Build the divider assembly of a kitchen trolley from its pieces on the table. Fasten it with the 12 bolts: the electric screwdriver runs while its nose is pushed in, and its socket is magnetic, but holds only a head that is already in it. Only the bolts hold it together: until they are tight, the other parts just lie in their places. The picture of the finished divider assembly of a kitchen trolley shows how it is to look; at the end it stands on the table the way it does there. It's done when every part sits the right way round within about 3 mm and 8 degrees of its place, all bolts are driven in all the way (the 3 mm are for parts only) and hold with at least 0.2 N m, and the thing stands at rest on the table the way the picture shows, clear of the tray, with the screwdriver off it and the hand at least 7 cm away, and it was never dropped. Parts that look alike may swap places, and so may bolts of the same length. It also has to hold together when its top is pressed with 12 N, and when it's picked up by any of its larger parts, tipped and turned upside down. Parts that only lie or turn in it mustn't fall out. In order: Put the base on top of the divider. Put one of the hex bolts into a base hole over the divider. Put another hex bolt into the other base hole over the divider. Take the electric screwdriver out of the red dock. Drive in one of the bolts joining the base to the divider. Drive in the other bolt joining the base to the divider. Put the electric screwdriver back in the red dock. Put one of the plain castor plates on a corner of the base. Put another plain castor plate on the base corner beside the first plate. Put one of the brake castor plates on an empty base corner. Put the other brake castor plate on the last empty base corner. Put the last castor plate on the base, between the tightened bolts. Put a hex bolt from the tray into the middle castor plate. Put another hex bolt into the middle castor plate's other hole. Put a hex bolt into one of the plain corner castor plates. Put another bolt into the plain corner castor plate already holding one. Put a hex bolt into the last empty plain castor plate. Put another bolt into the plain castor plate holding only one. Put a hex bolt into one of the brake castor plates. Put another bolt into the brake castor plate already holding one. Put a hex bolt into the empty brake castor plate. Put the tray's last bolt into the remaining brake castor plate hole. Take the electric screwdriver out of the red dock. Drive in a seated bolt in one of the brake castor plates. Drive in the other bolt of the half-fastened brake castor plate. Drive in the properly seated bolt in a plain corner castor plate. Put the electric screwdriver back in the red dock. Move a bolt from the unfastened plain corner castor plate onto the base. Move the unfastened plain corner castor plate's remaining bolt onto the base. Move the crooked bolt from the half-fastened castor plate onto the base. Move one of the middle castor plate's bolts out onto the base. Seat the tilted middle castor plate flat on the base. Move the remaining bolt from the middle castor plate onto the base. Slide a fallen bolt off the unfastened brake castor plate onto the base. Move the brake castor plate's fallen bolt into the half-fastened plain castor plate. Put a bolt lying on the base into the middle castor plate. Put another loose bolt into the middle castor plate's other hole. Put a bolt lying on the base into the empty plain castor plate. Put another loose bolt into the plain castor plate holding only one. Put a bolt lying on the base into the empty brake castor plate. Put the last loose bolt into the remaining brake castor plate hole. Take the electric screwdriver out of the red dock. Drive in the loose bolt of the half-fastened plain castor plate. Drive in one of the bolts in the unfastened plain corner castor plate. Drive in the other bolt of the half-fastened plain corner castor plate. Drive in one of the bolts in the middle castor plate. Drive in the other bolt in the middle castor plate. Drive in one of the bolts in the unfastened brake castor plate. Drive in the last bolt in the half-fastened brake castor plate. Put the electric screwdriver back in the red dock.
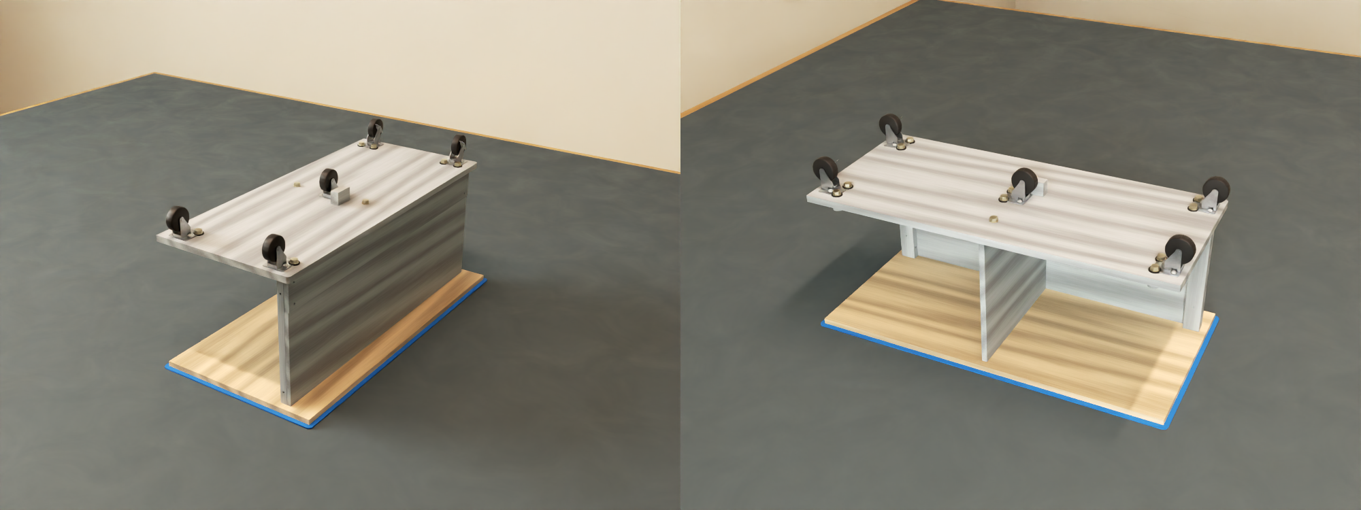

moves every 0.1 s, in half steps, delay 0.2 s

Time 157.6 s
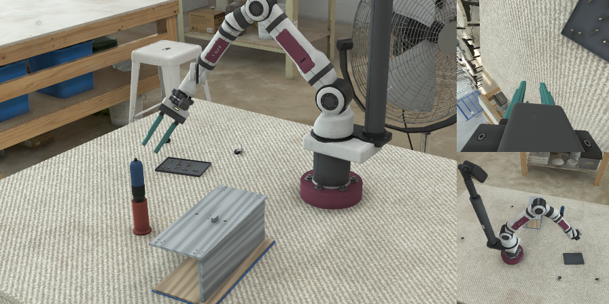C524 R433696695441576472580558487029

R498520600469558506500
R501522601467560507500
R502520603467560510500
R504520606467560510500
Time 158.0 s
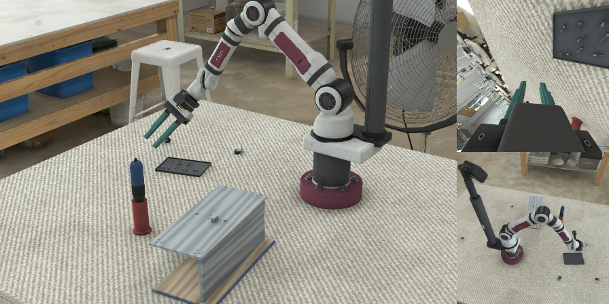C524 R431700715429568482563551442029

R506520607468560512500
R508522606469560514500
R512522604470558515500
R514522605471558517500
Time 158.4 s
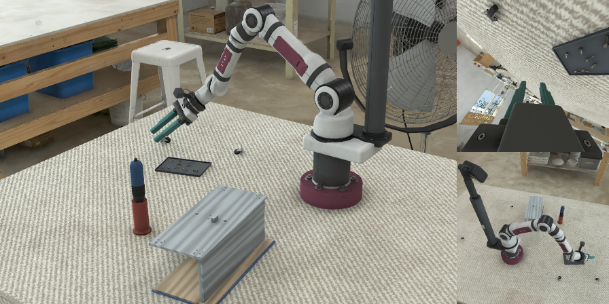C524 R432704738420560499528535410029

R518520598472556516500
R519518586474552515500
R518514568480542514500
R513510546487528510500
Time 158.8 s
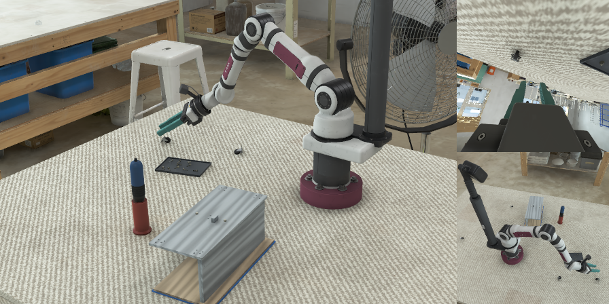C524 R434709759418553519486513402029

R506506527494516506500
R502504511497508502500
hold
R499500498
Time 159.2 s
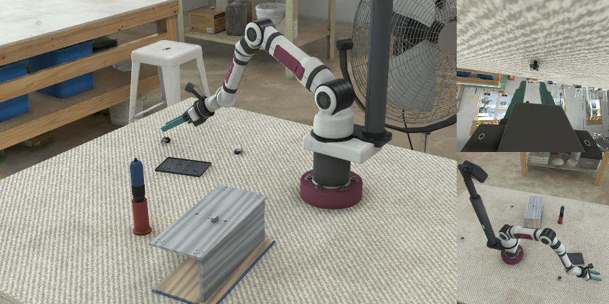C524 R437711770419550531464500407029

hold
hold
hold
hold
hold
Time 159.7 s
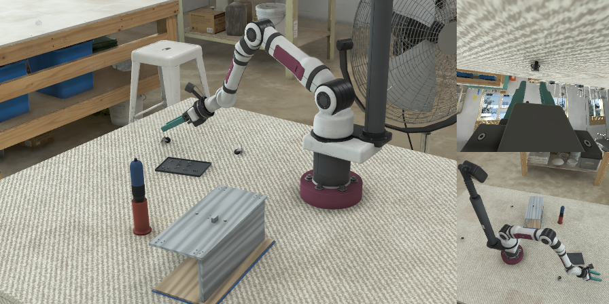C524 R437711771420550532463500407029

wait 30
R500502500
R500506500500502500500
R501512497500502500492
R500520496500504500500
R502526496
R502530496502504499500
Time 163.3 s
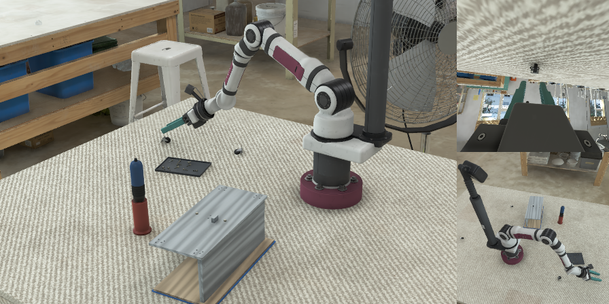C524 R437713770420550533462500408026

R501530497
R499526498
R499520498
R500512500
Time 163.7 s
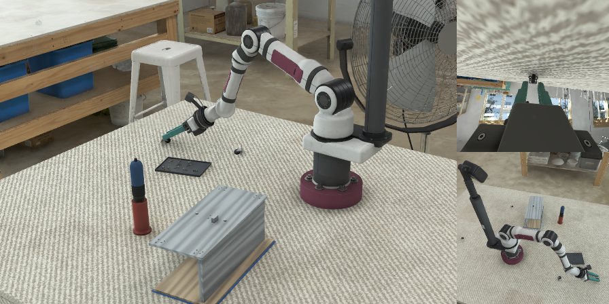C524 R437719770421550535460500409021

hold
hold
R500500500500500500479
hold
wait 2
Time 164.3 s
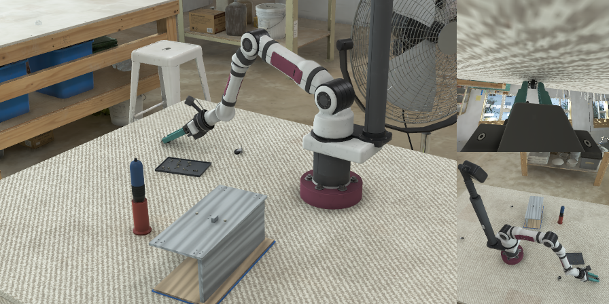C524 R437721770421550535460501409021

hold
hold
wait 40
R500494500
R499488498
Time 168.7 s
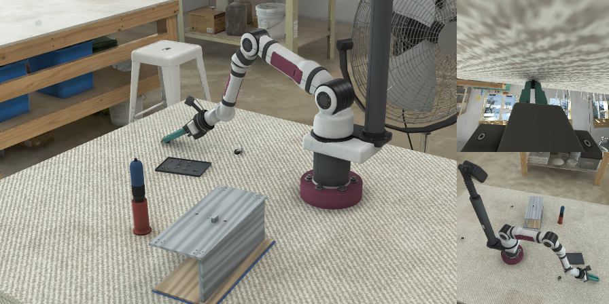C524 R437721770421550535460501409009

R496480489500494500500
R489472474501488497500
R484466452500476493500
R480464426502464487500
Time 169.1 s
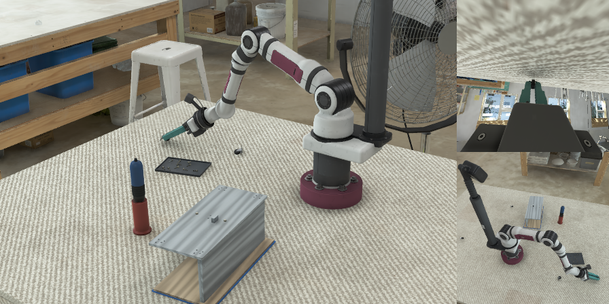C524 R437718768420550533462501408009

R482468409502456483500
R486472395504450479500
R491474388506446478500
R493476384506446478500
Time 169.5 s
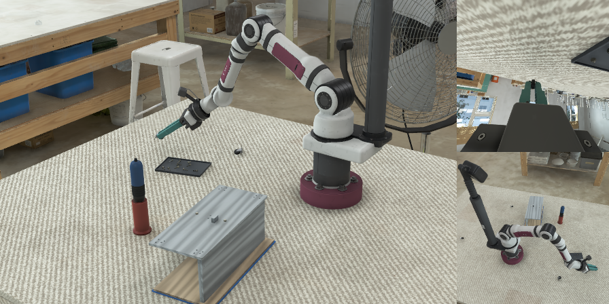C524 R433711752420558514487506401009

R494478386508448477500
R495476387510448478500
R501476389511448480500
R503478390511450480500
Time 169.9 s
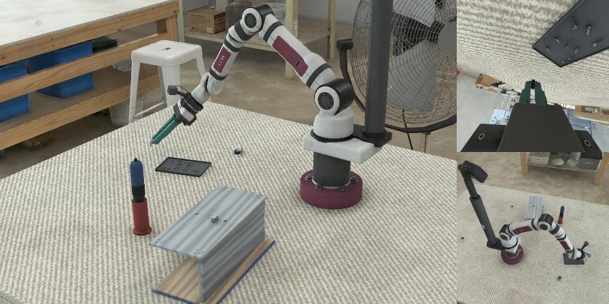C524 R432706728429570490525512404009

R506480390512452477500
R510480393515454478500
R514478393517454477500
R517478393519454477500
